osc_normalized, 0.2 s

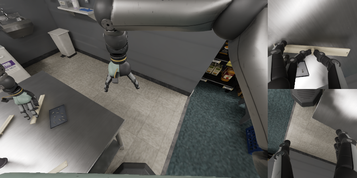R 481 69 275, 0 0 -100, 0 100 0, 126, tips 0 -75 145, 23 74 147, 0 74 147, -23 74 147. L 497 667 41, 0 0 -100, 95 30 0, 2, tips 0 11 145, 23 -78 145, 0 -9 146, -23 -77 145. Base. Camera 134 5 649, 66 1 -75, 2 -100 0

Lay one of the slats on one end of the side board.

[0.000, 0.000, 0.000, 0.000, 0.000, 0.000, -1.00, 0.000, 0.000, 0.000, 0.000, 0.000, 0.000, 0.000, 0.000, 0.000, 0.000, 0.000, 0.000, 0.000, -0.132, 0.124, 0.000, -0.001, 0.277, 1.00, 0.000, 0.000, 0.000, 0.000, 0.000, 0.000, 0.000, 0.000, 0.000, 0.000, 0.000, 0.000, 0.000, 0.000, 0.000]
